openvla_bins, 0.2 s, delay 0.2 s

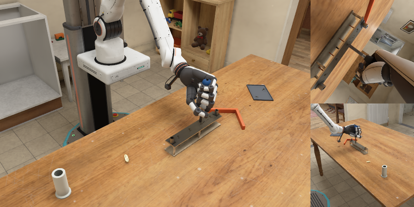R 161 34 977, -12 70 -71, 98 21 4, 0, tips 49 92 145, 29 59 90, 8 55 91, -14 51 84, -32 48 80. Base. Camera 717, 1 -84 -55

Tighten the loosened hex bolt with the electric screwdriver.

128 128 128 128 128 128 0 128 128 128 128 128 128 128 128 128 128 128 128 128 128 128 128 128 128
